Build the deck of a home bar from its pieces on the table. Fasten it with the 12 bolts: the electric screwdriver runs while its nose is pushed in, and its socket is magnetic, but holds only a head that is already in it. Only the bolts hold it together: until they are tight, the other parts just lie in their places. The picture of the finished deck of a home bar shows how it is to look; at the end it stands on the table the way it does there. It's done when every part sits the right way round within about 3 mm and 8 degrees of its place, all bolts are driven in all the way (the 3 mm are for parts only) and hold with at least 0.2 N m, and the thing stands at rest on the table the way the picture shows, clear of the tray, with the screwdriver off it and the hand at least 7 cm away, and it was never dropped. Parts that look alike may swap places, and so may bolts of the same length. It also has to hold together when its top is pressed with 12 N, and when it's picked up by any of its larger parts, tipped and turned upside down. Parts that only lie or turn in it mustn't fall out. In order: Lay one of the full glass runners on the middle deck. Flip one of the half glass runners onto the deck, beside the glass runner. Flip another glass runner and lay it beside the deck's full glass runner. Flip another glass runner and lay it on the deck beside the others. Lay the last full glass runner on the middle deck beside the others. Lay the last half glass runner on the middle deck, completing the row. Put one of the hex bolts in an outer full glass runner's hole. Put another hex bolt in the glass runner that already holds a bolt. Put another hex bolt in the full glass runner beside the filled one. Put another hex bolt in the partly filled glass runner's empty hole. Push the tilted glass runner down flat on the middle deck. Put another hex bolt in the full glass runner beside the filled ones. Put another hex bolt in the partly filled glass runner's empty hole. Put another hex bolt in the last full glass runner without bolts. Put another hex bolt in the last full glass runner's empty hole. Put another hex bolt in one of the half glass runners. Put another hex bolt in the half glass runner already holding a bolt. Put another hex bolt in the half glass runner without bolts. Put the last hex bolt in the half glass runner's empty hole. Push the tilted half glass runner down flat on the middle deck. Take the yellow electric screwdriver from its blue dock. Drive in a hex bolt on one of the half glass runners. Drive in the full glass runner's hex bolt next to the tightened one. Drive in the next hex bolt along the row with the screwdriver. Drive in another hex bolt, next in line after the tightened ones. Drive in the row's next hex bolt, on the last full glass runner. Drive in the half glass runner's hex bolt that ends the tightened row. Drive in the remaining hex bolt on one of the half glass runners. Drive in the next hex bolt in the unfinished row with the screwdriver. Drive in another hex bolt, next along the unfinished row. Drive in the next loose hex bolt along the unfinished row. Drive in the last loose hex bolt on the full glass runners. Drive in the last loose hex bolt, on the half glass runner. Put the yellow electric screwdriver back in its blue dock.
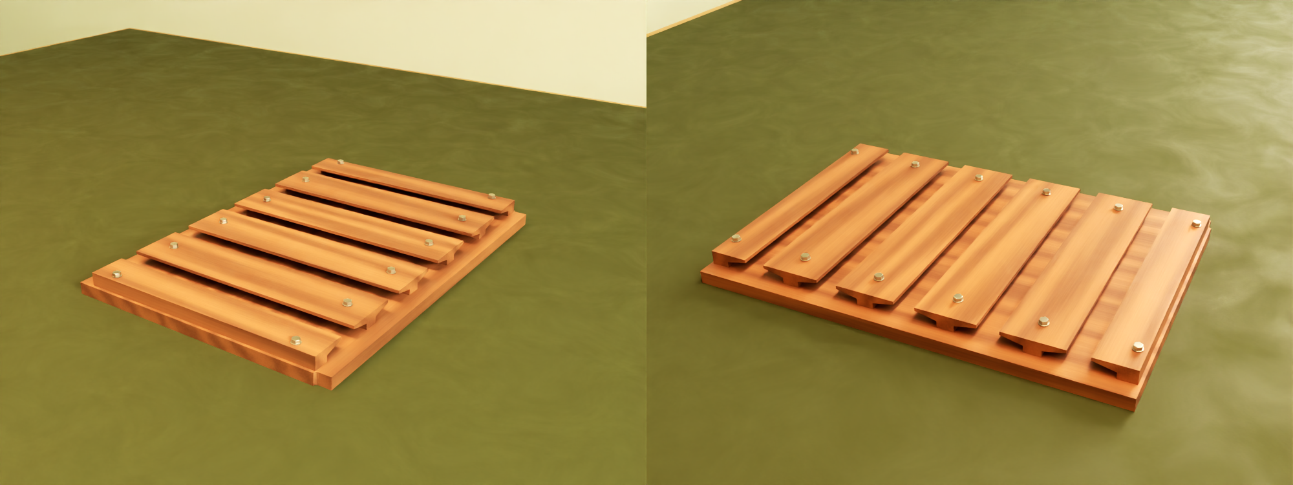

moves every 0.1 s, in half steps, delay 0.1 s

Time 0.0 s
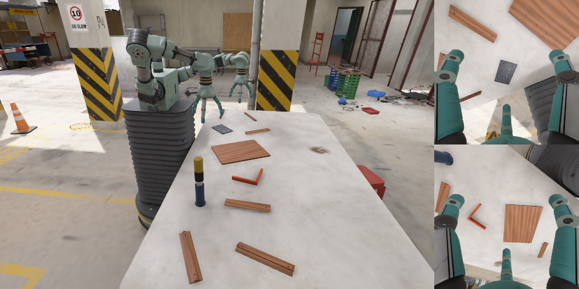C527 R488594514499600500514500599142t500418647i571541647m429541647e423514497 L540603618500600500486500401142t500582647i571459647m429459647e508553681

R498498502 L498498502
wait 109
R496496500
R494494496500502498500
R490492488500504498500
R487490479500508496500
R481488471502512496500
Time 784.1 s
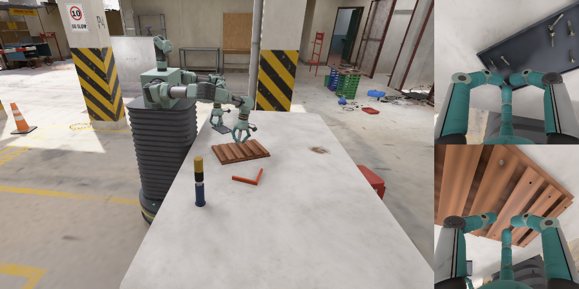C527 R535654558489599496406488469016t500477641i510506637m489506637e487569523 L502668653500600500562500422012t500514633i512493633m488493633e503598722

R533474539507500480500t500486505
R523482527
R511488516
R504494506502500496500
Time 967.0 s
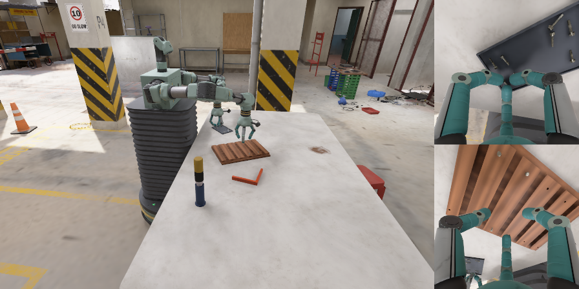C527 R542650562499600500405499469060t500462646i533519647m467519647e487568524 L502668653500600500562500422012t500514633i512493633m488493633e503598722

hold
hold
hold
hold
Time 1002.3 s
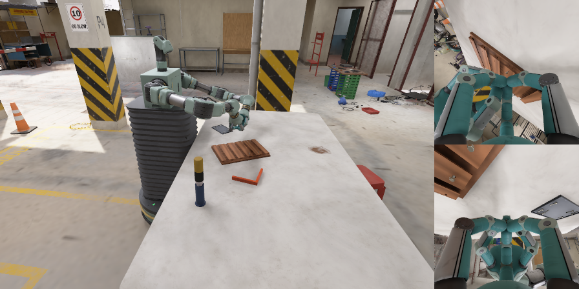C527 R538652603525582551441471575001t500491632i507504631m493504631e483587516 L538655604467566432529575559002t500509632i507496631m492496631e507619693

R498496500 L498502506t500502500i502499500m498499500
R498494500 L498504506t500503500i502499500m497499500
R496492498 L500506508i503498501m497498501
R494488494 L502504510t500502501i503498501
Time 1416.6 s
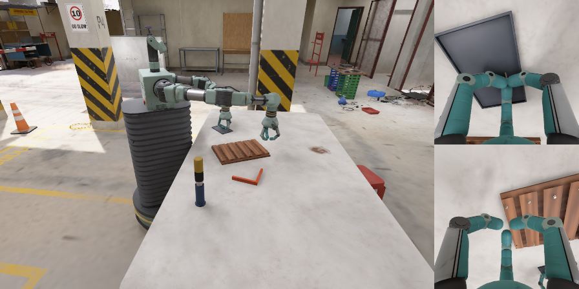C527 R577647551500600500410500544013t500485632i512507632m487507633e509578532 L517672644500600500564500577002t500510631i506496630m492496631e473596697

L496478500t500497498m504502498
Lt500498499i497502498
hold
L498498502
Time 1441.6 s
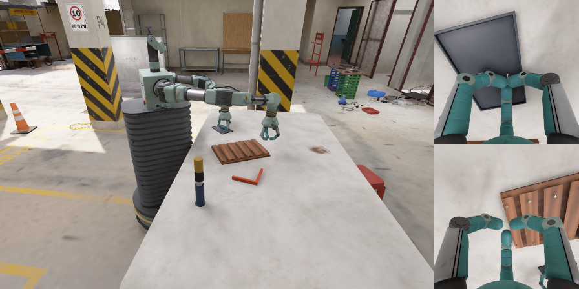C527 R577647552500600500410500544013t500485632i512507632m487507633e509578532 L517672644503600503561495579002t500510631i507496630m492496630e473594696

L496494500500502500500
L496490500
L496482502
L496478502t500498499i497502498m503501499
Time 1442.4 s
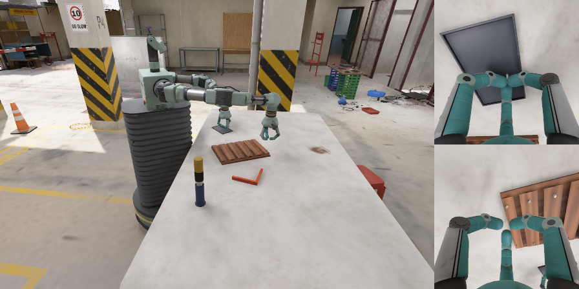C527 R577647552500600500410500544013t500485632i512507632m487507633e509578532 L516669644503600503562495578001t500509632i507496631m493496631e474592697

Li496503497
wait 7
Lm503501498
hold
hold
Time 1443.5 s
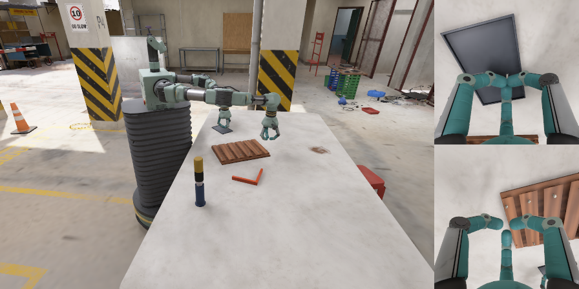C527 R577647552500600500410500544013t500485632i512507632m487507633e509578532 L516669644503600504562495578001t500509632i507496632m493496631e474592697

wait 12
Li496503496
hold
hold
hold
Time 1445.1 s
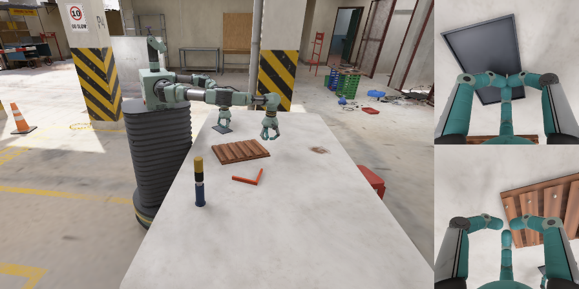C527 R577647552500600500410500544013t500485632i512507632m487507633e509578532 L516669644503600504562495578001t500509632i507496631m493495631e474592697

Lt500497498
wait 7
Lm502501499
hold
hold
L502494508500498500500
L507488518500496500500
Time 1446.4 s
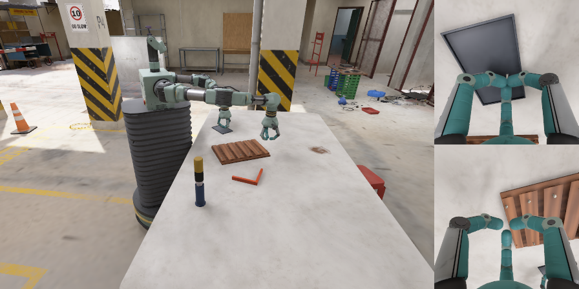C527 R577647552500600500410500544013t500485632i512507632m487507633e509578532 L516669644503600504562495578001t500509632i507496631m493495631e474592697

L523482537500490500500
L534480555500482498500
L547484574500472498500
L553492584500466500500
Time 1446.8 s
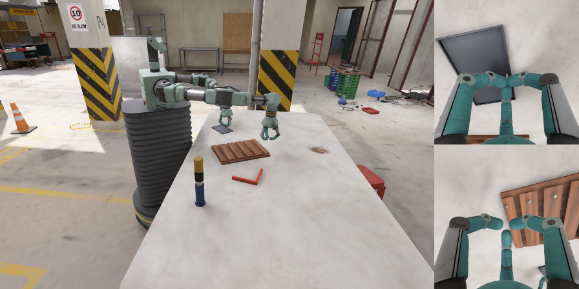C527 R577647552500600500410500544013t500485632i512507632m487507633e509578532 L520667650503600504558495582001t500509632i507496631m493495631e473591698

L551504580500466500500
L541514568500472500500
L526524545500480498500
L513526527
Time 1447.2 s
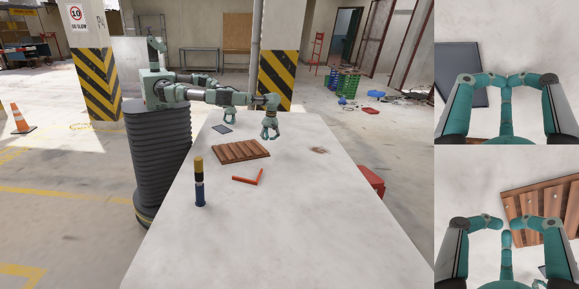C527 R577647552500600500410500544013t500485632i512507632m487507633e509578532 L528668661502600504543496590001t500509632i507496631m493495631e472591701

L504524512
L500516504500498500500t500498498i496503497
L498510502t500499499i498501499m501501500
Lt500501500i501500500m499500500
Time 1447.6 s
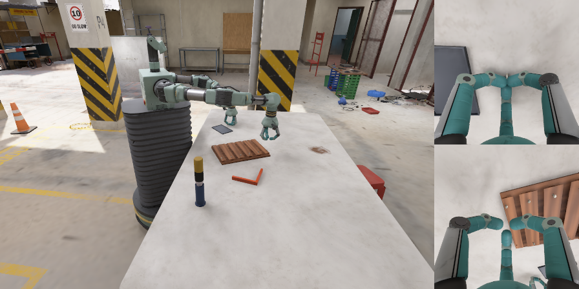C527 R577647552500600500410500544013t500485632i512507632m487507633e509578532 L529672663502600504540495592001t500509632i507496631m493495631e472594701

Lt500502500i502499500m498499500
Lt500502500
Li502498500
Lt500503501i503498501m497498501
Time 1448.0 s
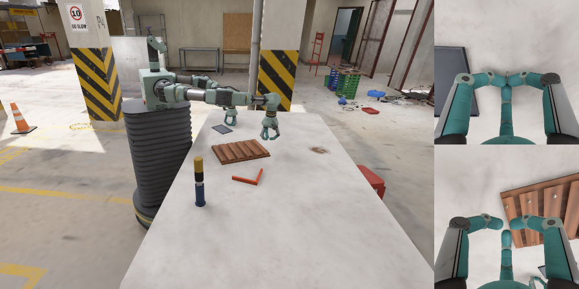C527 R577647552500600500410500544013t500485632i512507632m487507633e509578532 L529672663502600504540495592005t500511632i508495632m491495631e472595700

Li503498501
L498494500
L498492500
L498488500500496500500i501500500m499500501
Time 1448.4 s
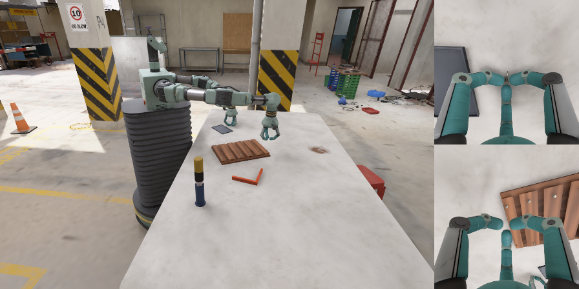C527 R577647552500600500410500544013t500485632i512507632m487507633e509578532 L529672663502600504540495592011t500514633i511493632m489493632e472595700

L502486502502480500500
L506486504504456500500
L512488508506426500500
L516490511508400500500
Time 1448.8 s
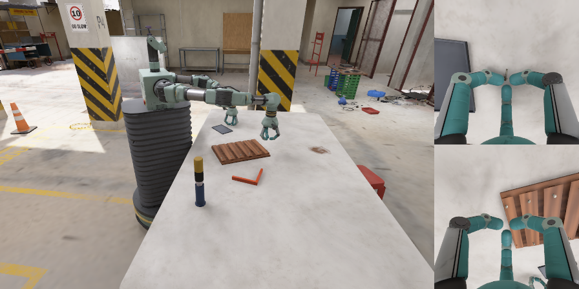C527 R577647552500600500410500544013t500485632i512507632m487507633e509578532 L530671663501600505529495596012t500514633i512493632m488493633e473594699

L520492511510384500500
L522494511512378500500
L518494511510390500500
L514494509508410500500
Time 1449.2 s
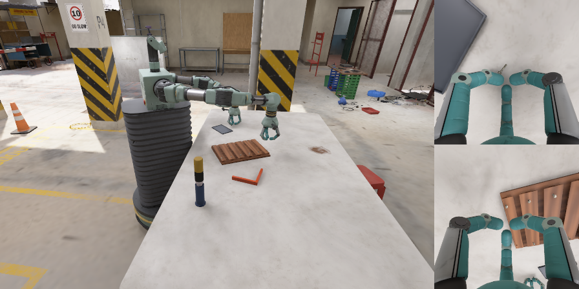C527 R577647552500600500410500544013t500485632i512507632m487507633e509578532 L533670665496599510471490595012t500514633i512493632m488493633e474595693

L506494506506440500500
L502496504504466500500
hold
hold
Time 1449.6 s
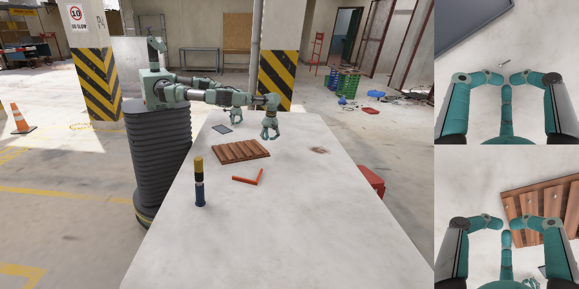C527 R577647552500600500410500544013t500485632i512507632m487507633e509578532 L535670666492599511442487580012t500514633i512493632m488493633e475596686

hold
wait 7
L490496502
L476496503500502500500
L458498506
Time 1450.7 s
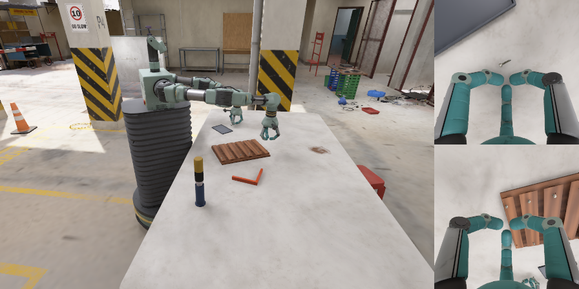C527 R577647552500600500410500544013t500485632i512507632m487507633e509578532 L535670666492599511441486580012t500514633i512493632m488493633e475596685

L446500510500504500500e485508571
L444502512
L458508508
L474512505
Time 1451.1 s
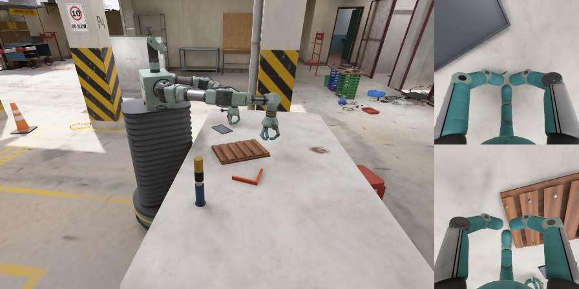C527 R577647552500600500410500544013t500485632i512507632m487507633e509578532 L529670667492599511442486580012t500514633i512493632m488493633e474596695

L488512502
L494512500
L496508500
hold
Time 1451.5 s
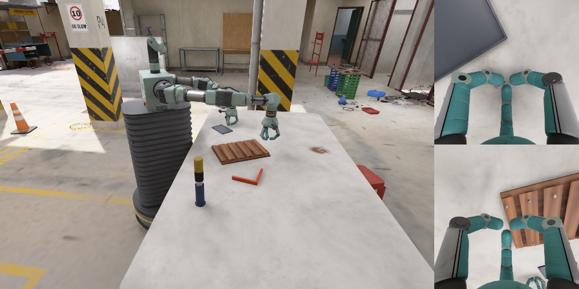C527 R577647552500600500410500544013t500485632i512507632m487507633e509579532 L526672668492599511442486581012t500514633i512493632m488493633e473598698

hold
Lt500499500i499500500m501500500
L496502502500498500500t500497498i497502498m504502498
Lt500496498i495503497m505503497
L496502502500500500500t500495497i494504496m507504496
